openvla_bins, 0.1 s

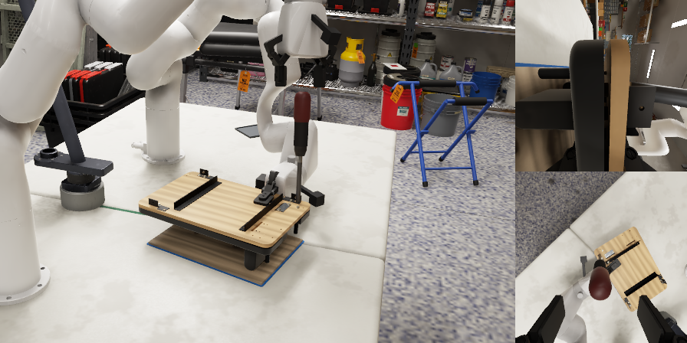R 87 -184 1090, -2 99 15, -85 6 -52, 89. L 14 73 1143, -39 37 -84, 4 -91 -41, 25. Camera 610, 5 -91 -40

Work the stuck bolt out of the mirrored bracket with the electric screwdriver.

129 136 129 128 128 131 254 128 128 128 128 128 128 1
